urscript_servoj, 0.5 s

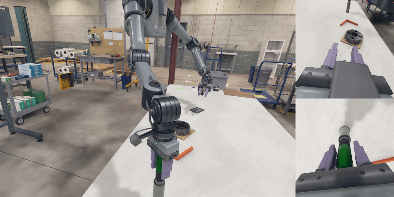R joints 22 27 46 47 -11 -81 -101, 396 -687 162, 0 0 -100, -86 51 0, 44. L joints 45 44 -101 71 -2 50 36, 409 129 187, 1 -96 -28, -100 -1 0, 37. Torso joints 637. Base. Camera 525 -1080 549, -40 85 -34, 90 43 4
servoj([0.3822, 0.4715, 0.7962, 0.8191, -0.1855, -1.4169, -1.7560]) # right
rq_move(136) # right
servoj([0.7817, 0.7704, -1.7702, 1.2428, -0.0345, 0.8788, 0.6260]) # left
rq_move(156) # left
set_torso([0.637])
set_base([0.000, 0.000, 0.0000])

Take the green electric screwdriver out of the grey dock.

servoj([0.3804, 0.4713, 0.7986, 0.8214, -0.1868, -1.4170, -1.7566]) # right
rq_move(254) # right
